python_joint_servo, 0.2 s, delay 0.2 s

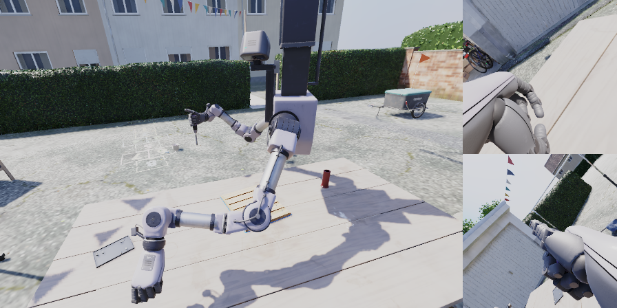R joints 35 29 97 108 -69 41, 570 -181 407, -29 95 3, 95 29 6, 0, tips 65 95 80, 21 34 64, 5 31 59, -11 29 55, -27 39 68. L joints 15 45 79 7 -93 82, 435 685 106, 0 0 -100, 5 -100 0, 1, tips 15 -35 108, 22 -58 109, 5 -43 74, -11 -40 66, -27 -38 59. Torso joints 407. Base. Camera 89 1031 734, 19 -89 -41, -98 -18 -5
right.servo_j([0.609, 0.508, 1.701, 1.886, -1.206, 0.723])
right.gripper.move(0.000)
right.move_thumb(0.065, 0.095, 0.080)
right.move_index(0.021, 0.034, 0.064)
right.move_middle(0.005, 0.031, 0.059)
right.move_ring(-0.011, 0.029, 0.055)
right.move_little(-0.027, 0.039, 0.068)
left.servo_j([0.270, 0.789, 1.380, 0.114, -1.630, 1.423])
left.gripper.move(0.001)
left.move_thumb(0.015, -0.035, 0.108)
left.move_index(0.022, -0.058, 0.109)
left.move_middle(0.005, -0.043, 0.074)
left.move_ring(-0.011, -0.040, 0.066)
left.move_little(-0.027, -0.038, 0.059)
torso.move(0.407)
base.move(0.000, 0.000, 0.000)

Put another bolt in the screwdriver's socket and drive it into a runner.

right.servo_j([0.613, 0.505, 1.697, 1.884, -1.212, 0.720])
right.move_thumb(0.064, 0.096, 0.080)
right.move_index(0.021, 0.037, 0.061)
right.move_middle(0.005, 0.036, 0.056)
right.move_ring(-0.011, 0.030, 0.052)
right.move_little(-0.027, 0.040, 0.067)
left.servo_j([0.268, 0.791, 1.382, 0.117, -1.627, 1.425])
left.move_thumb(0.015, -0.035, 0.109)
left.move_little(-0.027, -0.038, 0.060)
base.move(0.009, 0.010, -0.060)
